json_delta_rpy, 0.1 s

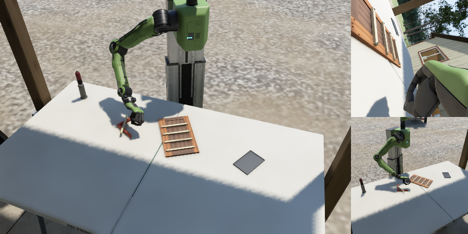R 370 -373 68, 63 -20 -75, 62 71 33, 0, tips 18 40 106, 20 52 108, 6 44 68, -10 41 61. Base. Camera 1632 -344 1197, -75 12 -65, 16 99 -1

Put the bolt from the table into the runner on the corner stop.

{"arm": {"position": {"x": 1.4, "y": -1.4, "z": 1.3}, "rotation": {"roll": -1.0, "pitch": -0.9, "yaw": 1.0}}}
